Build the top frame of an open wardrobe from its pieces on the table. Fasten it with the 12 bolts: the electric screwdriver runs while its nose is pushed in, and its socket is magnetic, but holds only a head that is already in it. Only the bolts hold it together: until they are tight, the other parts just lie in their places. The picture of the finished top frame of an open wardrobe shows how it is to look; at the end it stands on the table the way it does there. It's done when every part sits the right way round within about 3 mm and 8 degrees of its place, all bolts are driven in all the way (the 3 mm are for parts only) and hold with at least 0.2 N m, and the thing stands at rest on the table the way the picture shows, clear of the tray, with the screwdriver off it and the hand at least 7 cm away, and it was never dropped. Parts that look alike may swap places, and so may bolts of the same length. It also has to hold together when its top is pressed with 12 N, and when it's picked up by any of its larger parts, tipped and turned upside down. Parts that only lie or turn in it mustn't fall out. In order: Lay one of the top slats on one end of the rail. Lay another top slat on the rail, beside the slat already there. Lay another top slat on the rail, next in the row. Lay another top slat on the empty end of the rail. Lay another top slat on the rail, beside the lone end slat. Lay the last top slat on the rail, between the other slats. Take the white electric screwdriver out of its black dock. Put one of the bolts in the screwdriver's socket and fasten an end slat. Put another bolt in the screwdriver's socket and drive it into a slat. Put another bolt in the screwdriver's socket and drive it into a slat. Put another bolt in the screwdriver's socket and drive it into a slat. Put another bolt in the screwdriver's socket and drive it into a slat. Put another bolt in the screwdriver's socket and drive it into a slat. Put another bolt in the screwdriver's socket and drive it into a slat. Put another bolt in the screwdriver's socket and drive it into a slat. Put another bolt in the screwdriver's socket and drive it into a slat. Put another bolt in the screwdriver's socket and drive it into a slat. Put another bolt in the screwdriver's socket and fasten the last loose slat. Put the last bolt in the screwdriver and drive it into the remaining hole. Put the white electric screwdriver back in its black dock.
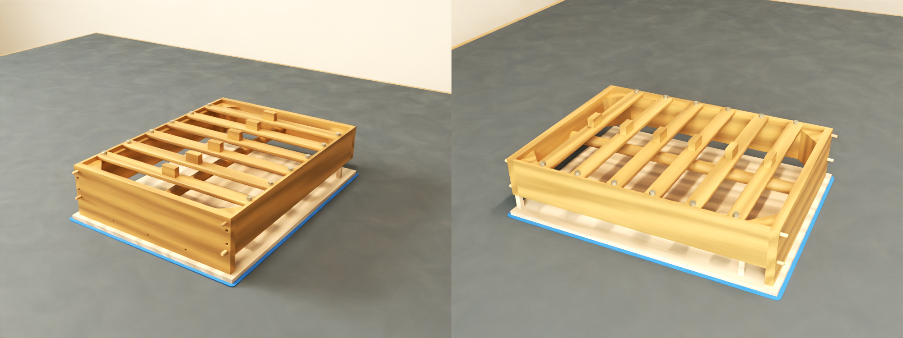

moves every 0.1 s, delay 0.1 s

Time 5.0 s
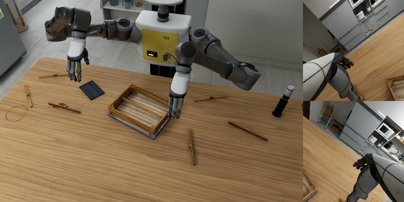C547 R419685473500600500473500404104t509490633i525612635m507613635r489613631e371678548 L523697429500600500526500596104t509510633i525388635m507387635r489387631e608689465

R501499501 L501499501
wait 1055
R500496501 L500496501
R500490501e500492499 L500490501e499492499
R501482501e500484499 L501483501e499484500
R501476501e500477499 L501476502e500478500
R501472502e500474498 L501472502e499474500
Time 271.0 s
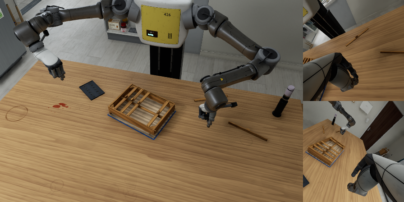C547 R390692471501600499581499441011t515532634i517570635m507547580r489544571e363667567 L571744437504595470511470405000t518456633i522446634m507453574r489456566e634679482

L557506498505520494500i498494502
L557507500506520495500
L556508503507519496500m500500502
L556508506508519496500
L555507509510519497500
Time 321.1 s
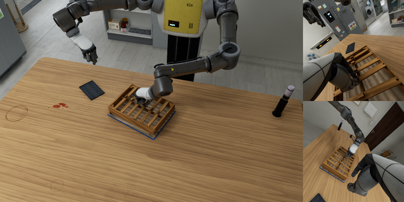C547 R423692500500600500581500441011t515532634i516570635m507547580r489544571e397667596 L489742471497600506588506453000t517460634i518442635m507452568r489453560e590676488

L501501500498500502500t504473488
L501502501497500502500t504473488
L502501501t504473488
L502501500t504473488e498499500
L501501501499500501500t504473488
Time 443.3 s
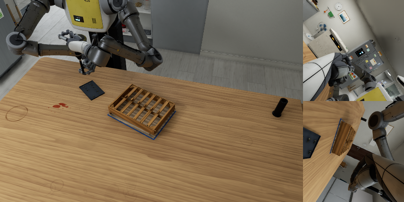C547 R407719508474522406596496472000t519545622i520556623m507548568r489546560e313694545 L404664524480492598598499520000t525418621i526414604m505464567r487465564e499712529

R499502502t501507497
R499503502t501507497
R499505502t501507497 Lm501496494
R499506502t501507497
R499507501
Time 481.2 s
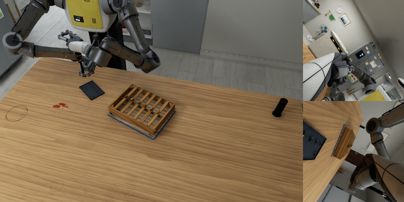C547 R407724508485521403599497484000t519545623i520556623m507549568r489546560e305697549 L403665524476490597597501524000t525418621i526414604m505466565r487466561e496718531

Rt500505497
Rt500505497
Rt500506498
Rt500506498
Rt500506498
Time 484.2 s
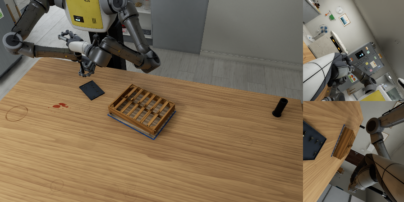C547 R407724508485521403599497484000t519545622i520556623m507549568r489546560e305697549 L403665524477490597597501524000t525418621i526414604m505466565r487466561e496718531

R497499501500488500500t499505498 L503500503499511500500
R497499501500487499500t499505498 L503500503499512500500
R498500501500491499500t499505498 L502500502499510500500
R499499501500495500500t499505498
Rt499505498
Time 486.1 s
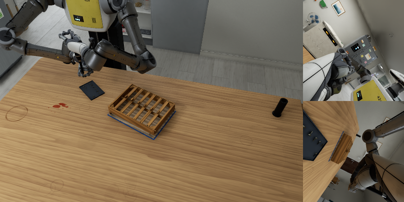C547 R406724508503521402600497502000t519544622i520556623m507549568r489546560e297691552 L405665525494490599600501506000t525418621i526414604m505466565r487466561e490716527

Rt499506498
Rt499506498
Rt499506498
Rt499506497
Rt499506497
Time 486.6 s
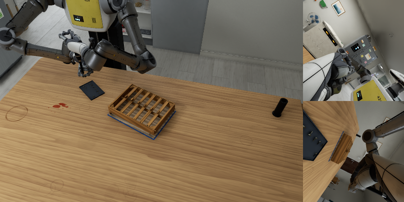C547 R406724508503521402600497502000t519544622i520555623m507549568r489546560e297691552 L405665525494490599600501506000t525418621i526414604m505466565r487466561e490716527

Rt499506497
Rt499506498
Rt499506498
Rt499506498
R500497501500500499500t499506497
R499493501501500499500t499506497
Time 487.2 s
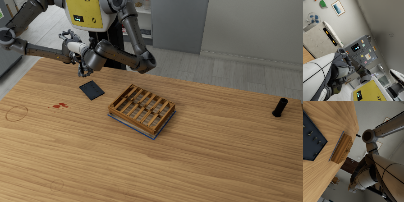C547 R406724508503521402600497502000t519544623i520555623m507549568r489546560e297691552 L405665525494490599600501506000t525418621i526414604m505466565r487466561e490716527

R499492501501500499500t499506497
R499493501501500499500t499506497
R499496501t499506497
R499497501t499506497
R500497501t499506498
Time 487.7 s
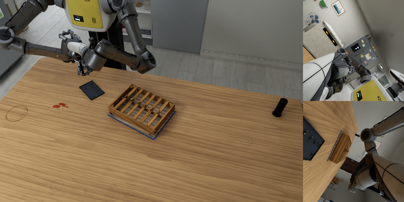C547 R406721507503522403600495502000t519544622i520555623m507549568r489546560e296690551 L405665525494490599600501506000t525418621i526414604m505466565r487466561e490716527

R500497501t499506498
R500497501t499506498
R499497501t499506497
R499497501t499506497
Rt499506497
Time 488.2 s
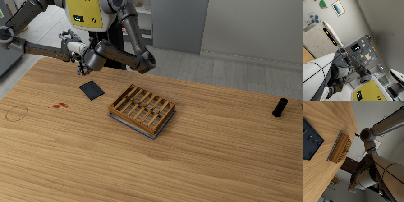C547 R406720507503523403600495502000t519544623i520555623m507549568r489546560e296689551 L405665525494490599600501506000t525418621i526414604m505466565r487466561e490716527

Rt499506497
R500500502t499506497e500498499
R500501502t499506497 Lr500498496
R499503502t499506498
R499504502t499506498
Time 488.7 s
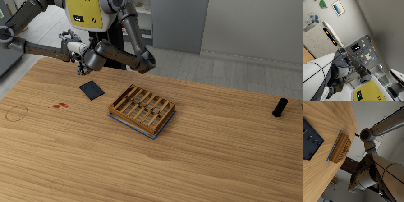C547 R407721507503522403600495502000t519544622i520555623m507549568r489546560e296688551 L405665525494490599600501506000t525418621i526414604m505466565r487466561e490716527

R499505501t499506497
R500507501t499506497
R500509501i501496498
R500508501t501506498m500500501
Rt501506498i501495498m500499500
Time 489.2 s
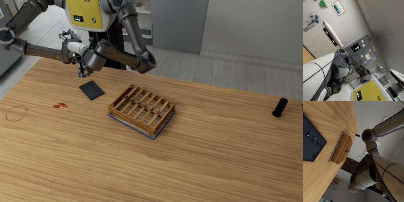C547 R406725507503522403600495502000t519545622i520555623m507549568r489546560e296691552 L405665525494490599600501506000t525418621i526414604m505466565r487467561e490716527

Rm500500499
Rm500500499
Rt501506497
Rt501506497
Rt501506497
Ri501495497
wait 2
Rt500506498
Rt500506498
Rt500506498
Rt500505498
Rt500505498
Rt500505498
Rt500505498
Rt500505498
Rt500505498
Rt500505498
Rt500505498
Rt500505498
Rt500505498
Rt500505498
Rt500505498
Rt500505498
Rt500505498
Rt500505498
Rt500505498
Rt500505498
Rt500505498
Rt500505498
Rt500505498
Rt500505498
Rt500505498
Rt500505498
Rt500505498
Rt500505498
Rt500505498
Rt500505498
Rt500505498
Rt500505498
Rt500505498
Rt500505498
Rt500505498
Rt500505498
Rt500505498
Rt500505498
Rt500505498
Rt500505498
Rt500505498
Rt500505498
Rt500505498
Rt500505498
Rt500505498
Rt500505498
Rt500505498
Rt500505498
Rt500505498
Rt500505498
Rt500505498
Rt500505498
R499501502t500505498 L501497501
R500505504503502500500t500505498 L504492498499499500500
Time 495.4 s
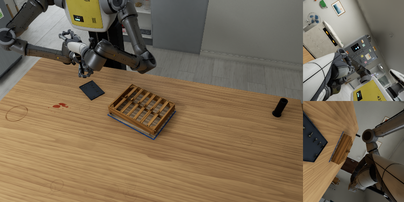C547 R407725507503522403600495502000t519546622i520555623m507549567r489546560e297692552 L405665525494490599600501506000t525418621i526414604m505466565r487467561e490716527

R501509505509504499500t500504499i500496499e505501497 L509490491499496500500
R502508506517507498500t500505498i500495497m500500501 L520497480500492500500
R502505506522509498500t500505498i500495497 L531505470500488500500
R503504507525510498500t500502499i500498499m500500502r500499503e512486489 L537509465500485500500
R504506509526511498500t500499500i500501500m500499508r500497507 L538511465499485500500i499507499
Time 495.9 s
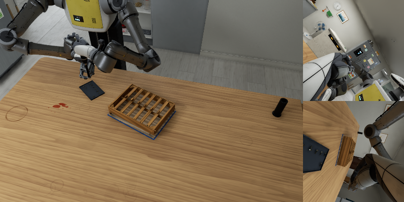C547 R407730509494546412599494490000t519546622i520555623m507548568r489546561e300691550 L415665515480490598598501520000t525418621i526414604m505466565r487467561e497715529

R503506509526511497500t499495501i499505501m500499507r500499506 L537512464499485500500
R502506509526511495500i499505500r500499506e507489494 L537512464499485500500e520494511
R500506507525511493500m500500502r500500505 L537512464499485500500
R500506507525510492500t500499500m499500502 L537512465499486500500
R500507506525510492500m499500502 L537512464500486500500
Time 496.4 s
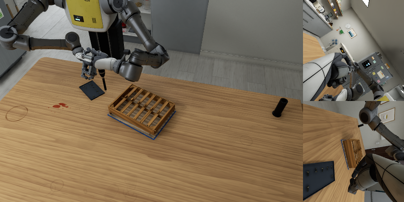C547 R408735514485581443595495469000t518541623i519560624m507547576r489544570e304686546 L433671495455490589589501546000t525418621i525414604m505466565r487467561e509713536

R501508506524511492500m500500502 L537512464500485500500
R501510508523512491500m500500502 L537511464499485500500
R500511509522513490500m500500502e495510505 L537511465499485500500
R500512510521515488500m500500502 L535511465499485500500
R500515512518517488500 L536512465499485500500
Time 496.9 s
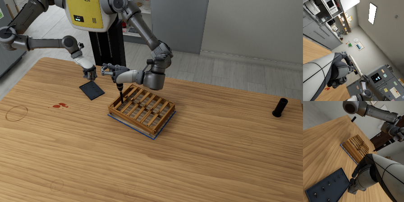C547 R409741519493598484586498448000t518541623i519561624m507547579r489544571e303688547 L452678475433489573574501567000t525418621i525414604m505466564r487467561e514710539

R500518515513519491500 L536511465499485500500
R500519517509520494500 L534511468500486500500
R502519517504519497500e507532511 L528512474500488500500
R502515514501515499500 L519513481499491499500
R501508509499508500500 L509514490
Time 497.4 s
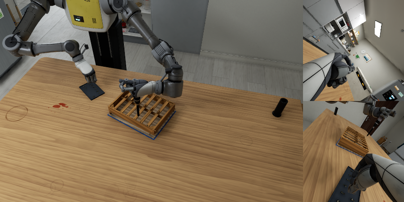C547 R410751527504600503564500423000t518541623i519561624m507547580r489544571e302704554 L469685457418488555556502583000t525418621i525414604m505466564r487467561e515707537

L501514497e497498496
L498508501
hold
L499498502
L498498502500500499500
hold
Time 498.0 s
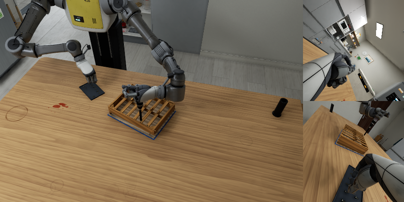C547 R410752528504600502560499420000t518541623i519561624m507547580r489544571e304708555 L471690455416489554554502584000t525418621i525414604m505466564r487467561e515706536

hold
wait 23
L498499501
L497500501
hold
L498499502
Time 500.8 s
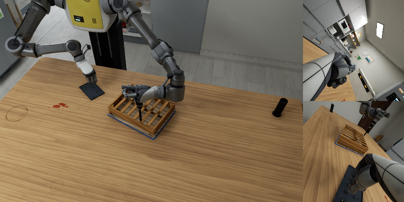C547 R410752528504600502560499420000t518541623i519561624m507547580r489544571e304708555 L470691454416489554554501584000t525418621i525414604m505466564r487467561e514706536

L498499502
L499500502
hold
L499500502
hold
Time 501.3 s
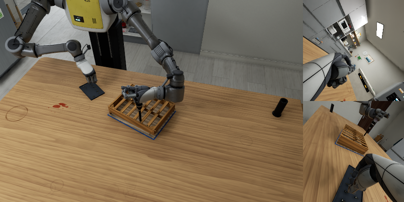C547 R410752528504600502560499420000t518541623i519561624m507547580r489544571e304708555 L470691454416489553554501584000t525418621i525414604m505466564r487467561e514707536

L499499502
hold
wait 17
L499499501
L499500501
L499501502
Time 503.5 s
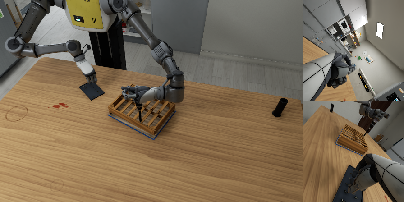C547 R410752528504600502560499420000t518541623i519561624m507547580r489544571e304708555 L470692454416489553554501584000t525418621i525414604m505466564r487467561e514707536

hold
L499500502
hold
hold
L499499502
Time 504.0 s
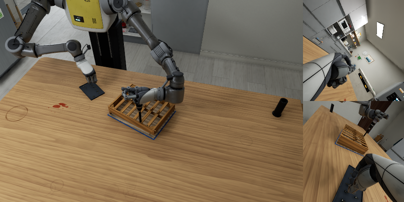C547 R410752528504600502560499420000t518541623i519561624m507547580r489544571e304708555 L470693454416489554554501584000t525418621i525414604m505466564r487467561e514707536

hold
hold
hold
hold
hold
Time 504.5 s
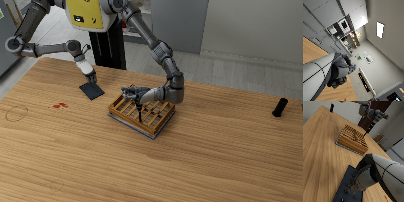C547 R410752528504600502560499420000t518541623i519561624m507547580r489544571e304708555 L470693454416489554554502584000t525418621i525414604m505466564r487467561e514707536

hold
hold
hold
hold
hold
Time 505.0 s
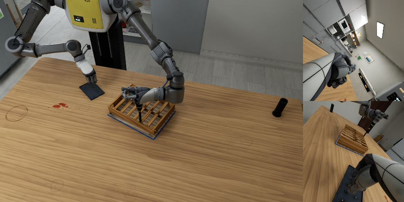C547 R410752528504600502560499420000t518541623i519561624m507547580r489544571e304708555 L470693454416489554554501584000t525418621i525414604m505466564r487467561e514707536

hold
hold
hold
hold
hold
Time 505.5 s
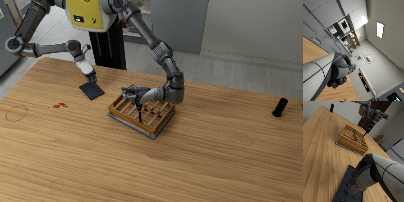C547 R410752528504600502560499420000t518541623i519561624m507547580r489544571e304708555 L470693454416489554554501584000t525418621i525414604m505466564r487467561e514707536

hold
hold
hold
hold
L498499502
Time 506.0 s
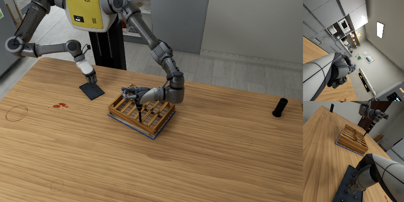C547 R410752528504600502560499420000t518541623i519561624m507547580r489544571e304708555 L470693454416489554554501584000t525418621i525414604m505466564r487467561e514707536

L497500502
L497501502
L498502502
L499502502
L499502502
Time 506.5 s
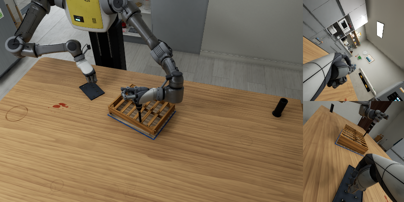C547 R410752528504600502560499420000t518541623i519561624m507547580r489544571e304708555 L469694455416490554554502584000t525418621i525414604m505466564r488467561e513708536

L499503502
L499503501
hold
hold
hold
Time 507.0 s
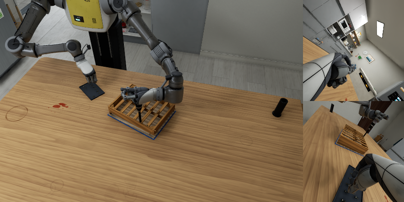C547 R410752528504600502560499420000t518541623i519561624m507547580r489544571e304708555 L469694455416491554554502584000t525418621i525414604m505466564r488467561e513708536

L500502502
hold
L500502501
hold
L500502501
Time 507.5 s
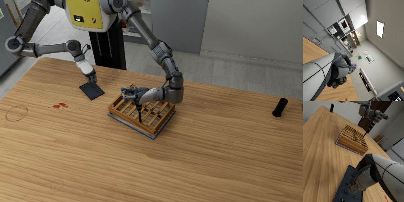C547 R410752528504600502560499420000t518541623i519561624m507547580r489544571e304708555 L469694455416491554554502584000t525418621i525414604m505466564r488467561e513708536

hold
hold
L500502501
hold
hold
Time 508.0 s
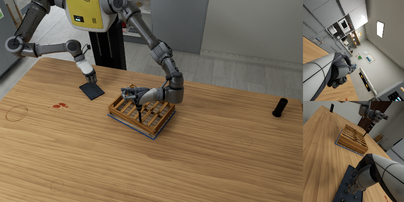C547 R410752528504600502560499420000t518541623i519561624m507547580r489544571e304708555 L469695455416491554554502584000t525418621i525414604m505466564r488467561e513708536

L500502502
hold
hold
L500502501
hold
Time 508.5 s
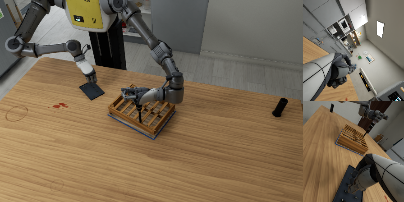C547 R410752528504600502560499420000t518541623i519561624m507547580r489544571e304708555 L469695455416491554554502584000t525418621i525414604m505466564r488467561e513708536

L500502501
hold
L500502501
hold
L500503501
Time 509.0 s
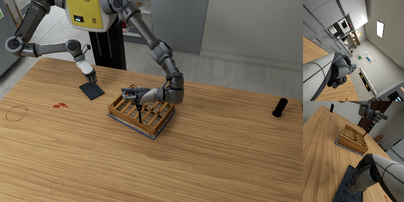C547 R410752528504600502560499420000t518541623i519561624m507547580r489544571e304708555 L469695455416491554554502584000t525418621i525414604m505466564r488467561e513708536

hold
hold
hold
hold
hold
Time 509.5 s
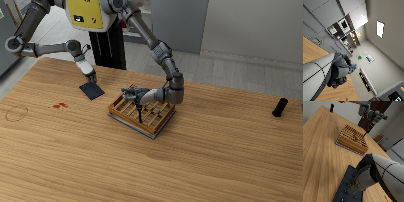C547 R410752528504600502560499420000t518541623i519561624m507547580r489544571e304708555 L469695455416491554554502584000t525418621i525414604m505466564r488467561e513708536

L500503502
hold
hold
hold
hold
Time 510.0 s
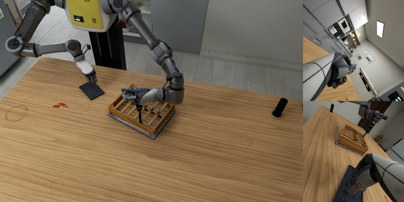C547 R410752528504600502560499420000t518541623i519561624m507547580r489544571e304708555 L469695455416491554554502584000t525418621i525414604m505466564r488467561e513708536

hold
hold
hold
Lr500498496
hold
